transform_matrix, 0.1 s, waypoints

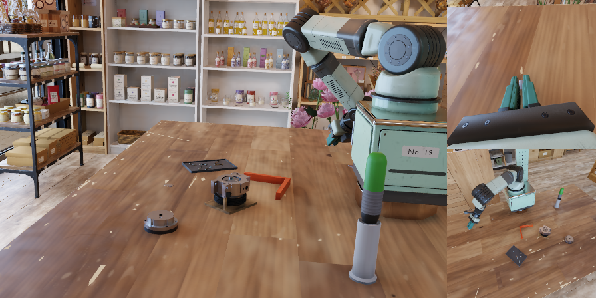R 101 -537 29, 30 -71 -64, -92 -39 0, 12. Camera 312 1167 430, 10 -96 -26, -99 -11 3
matrix: 0.245 -0.922 0.300 0.101 -0.589 -0.388 -0.709 -0.537 0.770 -0.003 -0.638 0.029; gripper: 0.012

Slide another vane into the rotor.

matrix: 0.208 -0.962 0.176 0.104 -0.755 -0.273 -0.597 -0.539 0.622 -0.009 -0.783 0.034; gripper: 0.009
